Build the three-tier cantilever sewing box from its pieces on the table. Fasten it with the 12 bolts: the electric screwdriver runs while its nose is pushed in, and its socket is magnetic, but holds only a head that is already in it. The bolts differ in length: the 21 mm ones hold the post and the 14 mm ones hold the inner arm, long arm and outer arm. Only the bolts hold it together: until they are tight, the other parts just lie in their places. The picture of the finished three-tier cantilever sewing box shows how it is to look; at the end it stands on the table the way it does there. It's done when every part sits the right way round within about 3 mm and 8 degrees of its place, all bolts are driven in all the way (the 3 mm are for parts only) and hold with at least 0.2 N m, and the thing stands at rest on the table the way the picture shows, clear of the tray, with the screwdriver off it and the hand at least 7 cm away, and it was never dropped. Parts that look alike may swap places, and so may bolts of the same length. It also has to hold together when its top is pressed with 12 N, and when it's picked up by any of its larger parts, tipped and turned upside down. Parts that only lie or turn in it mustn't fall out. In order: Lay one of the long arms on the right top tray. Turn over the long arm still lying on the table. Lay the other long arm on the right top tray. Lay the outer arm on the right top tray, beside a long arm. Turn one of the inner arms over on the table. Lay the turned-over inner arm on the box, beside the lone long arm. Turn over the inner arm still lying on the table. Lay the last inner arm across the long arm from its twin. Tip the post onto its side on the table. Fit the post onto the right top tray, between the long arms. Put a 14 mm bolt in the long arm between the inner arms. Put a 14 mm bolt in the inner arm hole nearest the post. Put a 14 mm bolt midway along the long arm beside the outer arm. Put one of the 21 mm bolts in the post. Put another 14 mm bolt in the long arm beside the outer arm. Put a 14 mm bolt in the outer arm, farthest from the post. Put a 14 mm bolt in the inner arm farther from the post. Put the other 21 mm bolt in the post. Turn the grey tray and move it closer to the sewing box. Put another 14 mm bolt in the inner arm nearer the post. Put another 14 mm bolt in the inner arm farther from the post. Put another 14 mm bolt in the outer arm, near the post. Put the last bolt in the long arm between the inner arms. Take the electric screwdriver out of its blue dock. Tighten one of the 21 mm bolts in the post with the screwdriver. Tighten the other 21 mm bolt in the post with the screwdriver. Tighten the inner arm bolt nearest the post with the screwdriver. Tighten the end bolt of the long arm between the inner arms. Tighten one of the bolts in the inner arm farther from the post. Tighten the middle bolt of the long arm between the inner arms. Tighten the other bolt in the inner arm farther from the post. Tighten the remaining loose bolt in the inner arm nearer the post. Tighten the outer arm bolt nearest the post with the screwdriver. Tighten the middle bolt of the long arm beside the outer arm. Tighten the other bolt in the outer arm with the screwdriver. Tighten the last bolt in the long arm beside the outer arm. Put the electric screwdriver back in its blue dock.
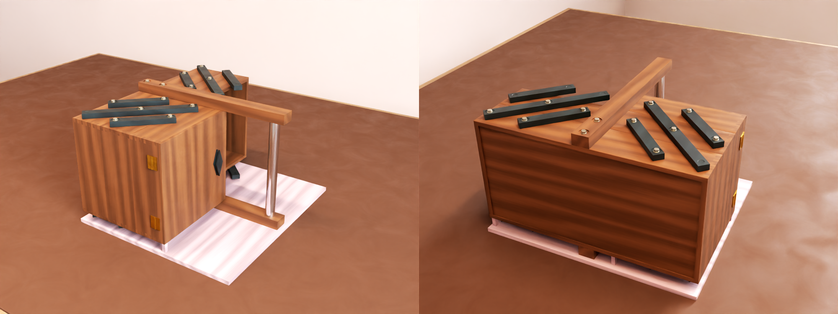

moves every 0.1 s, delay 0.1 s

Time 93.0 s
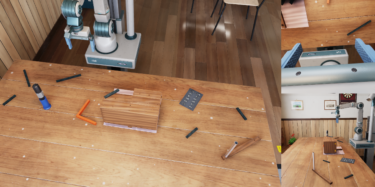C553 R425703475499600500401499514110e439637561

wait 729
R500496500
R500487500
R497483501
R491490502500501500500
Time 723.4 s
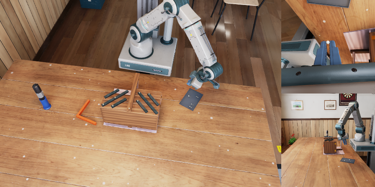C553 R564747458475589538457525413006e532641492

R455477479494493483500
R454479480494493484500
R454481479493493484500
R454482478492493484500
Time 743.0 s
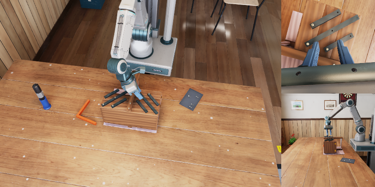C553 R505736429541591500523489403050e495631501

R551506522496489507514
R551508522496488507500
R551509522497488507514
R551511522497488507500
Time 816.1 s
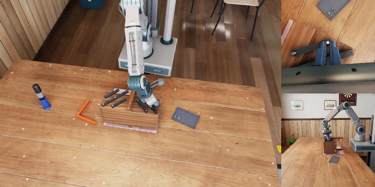C553 R521747422542590514537497407006e490641483

R500500500500500500507
hold
hold
R500498500
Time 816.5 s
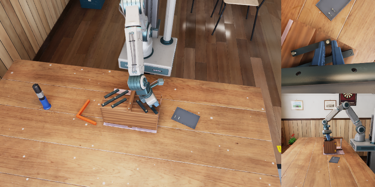C553 R521747422542590514537497407013e490641483

R500489500
R500478501
R503470502498497506500
R507470505495494512500
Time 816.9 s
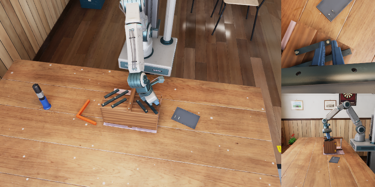C553 R521742422541590514537497407013e491640485

R518483508492491517500
R525501512491490519500
R530518513490488521500
R530527512487487523500
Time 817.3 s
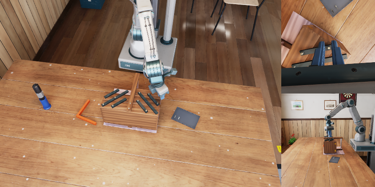C553 R530739426514599505551498414013e502634495

R529533512485487523500
R527535510484487522500
R526537509484487522500
R525537508483487521500
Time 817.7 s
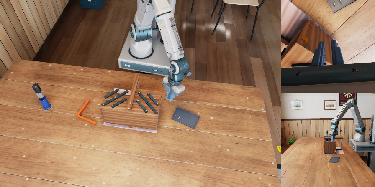C553 R540753430484597484567499426013e518635495

R525538507481487520500
R525538507480487519500
R524538506479487518500e580532514
R523537505479488517500
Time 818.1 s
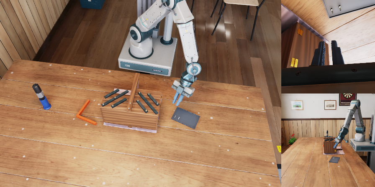C553 R549766432467585458578500438013e537641496

R520533503480489514500
R517530502481490512500
R514526501485492509500
R512524502490494506500
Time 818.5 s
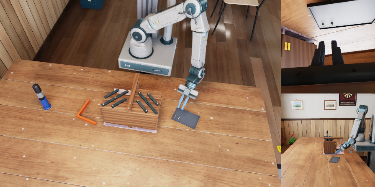C553 R557779434462563433587500451013e566658504

R506519500
R502514499498499501500
R501507499
hold
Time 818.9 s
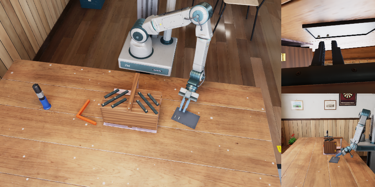C553 R560786433462557427589500454013e576669506

R500500500
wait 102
R499500499
R496503493500499500500
R492505486
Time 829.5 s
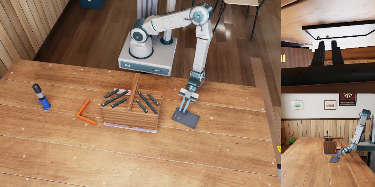C553 R560786433462557427589500454013e576670506

R490508483500498500500
R490508484500498500500
R493509490
R497508495
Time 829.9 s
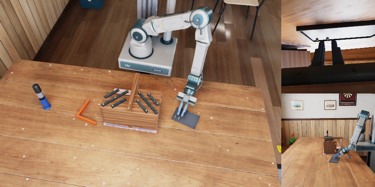C553 R557789428464557427590500456013e576673502

R500506499
hold
hold
R499502501500500500487
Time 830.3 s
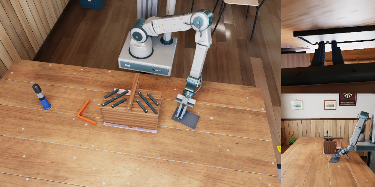C553 R556791426464557426590500456013e577675501

hold
hold
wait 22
R499497500
R499486500
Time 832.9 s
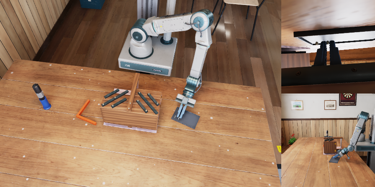C553 R556791426464557426590500456006e577675501

R499470500504502498500
R497457502509505495500
R494450503514508492500
R490448503517510490500
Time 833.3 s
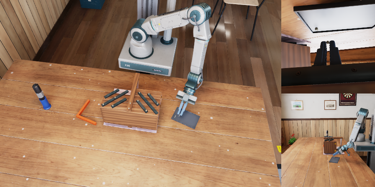C553 R556781426464562430589500454006e569663502

R487448503518511489500
R482448502517511488500
R476451503517511487500
R471453503516511487500
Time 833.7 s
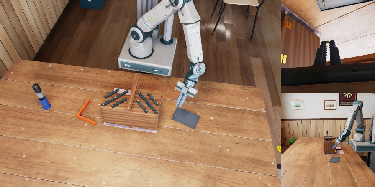C553 R551760428465581452581500442006e542642500

R467458503516511486500
R462462503516510486500
R457468502515510485500
R452474502515511484500
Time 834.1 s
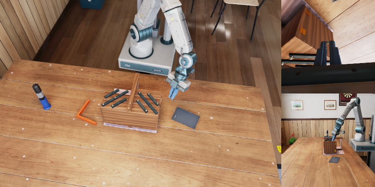C553 R536741429478595478571500429006e515630504

R450480501514511484500
R448486501513511484500
R448491501512510484500
R447496500512510483500
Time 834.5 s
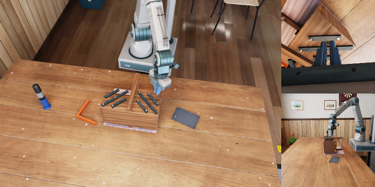C553 R518734430496600497560500420006e506629505

R447500499511511482500e478508480
R448505499510511482500
R452508500509510483500
R456512500508508485500
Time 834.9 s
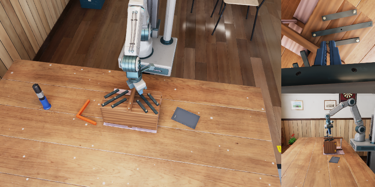C553 R497734430521597511548500412006e497632498

R462514499506507488500
R470515500503504493500
R478514500501502497500
R486513500
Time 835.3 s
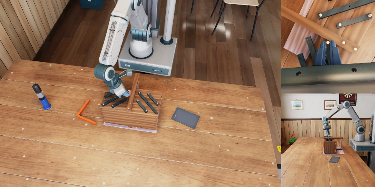C553 R481740429539591517539500408006e485639487

R492510499
hold
hold
hold
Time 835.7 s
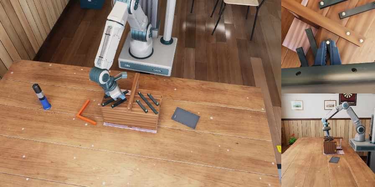C553 R478743429539591517539500408006e484640486

hold
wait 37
R500501500
R500504500500500499500
R500507500
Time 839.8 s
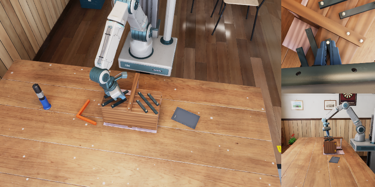C553 R478743429539590517539500408006e483640485

R500507500
R501505499
R501503499
R500502499
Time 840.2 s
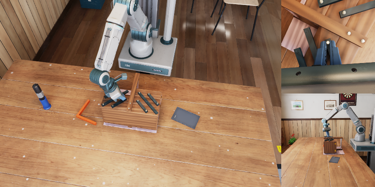C553 R478746429540590517539500408006e483641485

R500502500
hold
hold
hold
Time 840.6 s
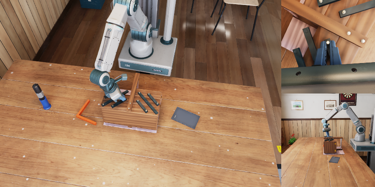C553 R478746429540590517539500408006e483641484

R500501500
hold
R500501500
R500501500
R500502501
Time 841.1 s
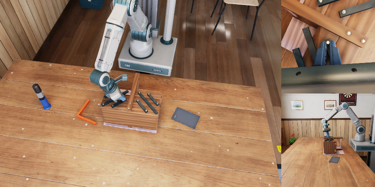C553 R478747429540590517539500408006e483641484

hold
R500501500
hold
R500500500501500500500
hold
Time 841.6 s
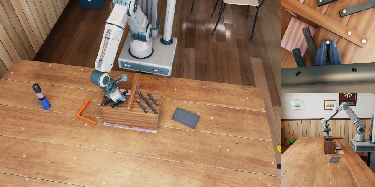C553 R478747429540590517539500408006e483642484

hold
hold
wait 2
R500500500500500500514
R500500500500500500507
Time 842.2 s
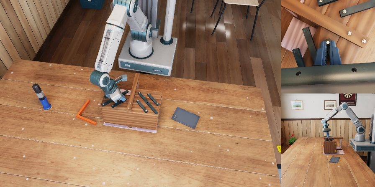C553 R478747429540590517539501408006e483642483

hold
hold
R500499500
R500492500
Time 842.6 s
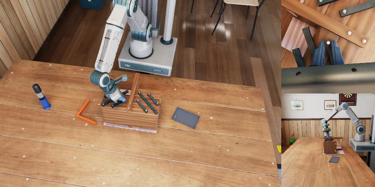C553 R478747429540590517539501408013e483642483

R500482500
R508476503498499502500
R519476507497497505500
R533480513496495510500
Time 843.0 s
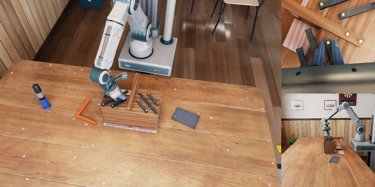C553 R479742429539591517539500408013e484639487

R542484516494494515500
R547489518492493517500
R549493517491492518500
R549498516491492517500
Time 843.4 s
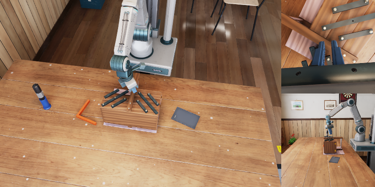C553 R494735435521597511546500411013e495630501

R549501514490492517500
R549504514489492517500
R550506513489492517500
R550510512489493516500
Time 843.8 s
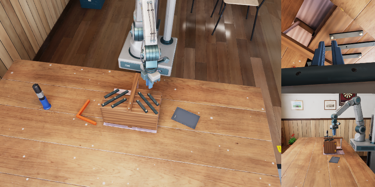C553 R513735441496600498556500417013e504626514

R550513510489493515500
R548518509488493515500
R547522506487492515500
R543528503487492515500
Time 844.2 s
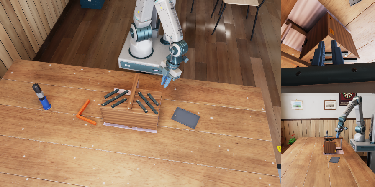C553 R533740446476595480564500423013e512627514

R540533500487492514497e551520476
R533540496486493514500
R528544494485493513500
R520547489485493513500
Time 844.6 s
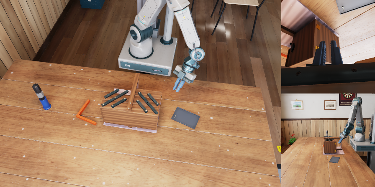C553 R551755446459581457573501432010e538638502

R513548486485492512500
R506547485486493511500
R501542486488494509500
R497535487492496506500
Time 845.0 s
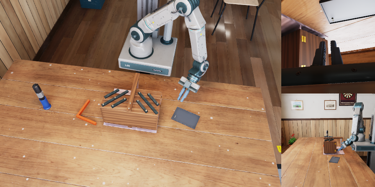C553 R556772441454565440579500439010e556652497

R495528489495498503500
R496521491
R497516494
R498509497500500500500
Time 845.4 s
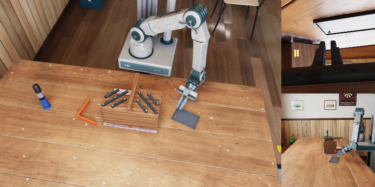C553 R555784437452557433581500442010e567665494

R498503499
hold
hold
hold
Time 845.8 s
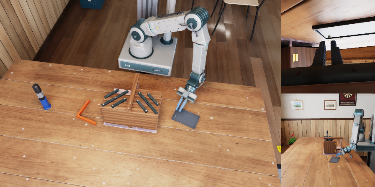C553 R554786436452557433581500442010e567668493

hold
hold
R500500500
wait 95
R498501496
R494502489
R490503484500501500500
R490504484
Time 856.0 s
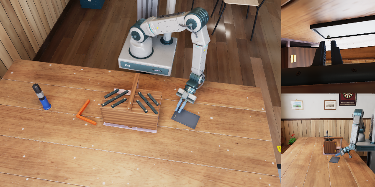C553 R552787432452557434581500441010e567668490

R493506488
R496508494
R499507497
R502503497
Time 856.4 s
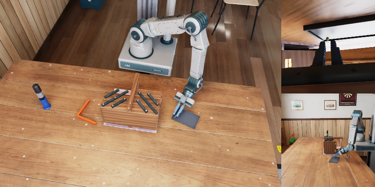C553 R551790429452557434581500441010e567670488

R503500497
R501500499
R500502500
R500504501
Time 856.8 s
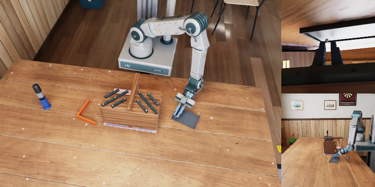C553 R551790428452557434581500441010e567672488

R500504500
hold
hold
R499501500500500501490
hold
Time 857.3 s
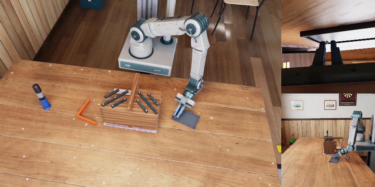C553 R551791428452557434581500441010e568673487

hold
hold
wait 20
R499497500501500499500
R499487500
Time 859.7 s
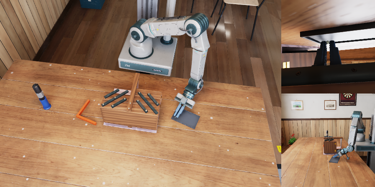C553 R551791428451557433581500441006e568673487

R499474500503502497500
R498461502509505492500
R495453502515508487500
R492449501518509483500
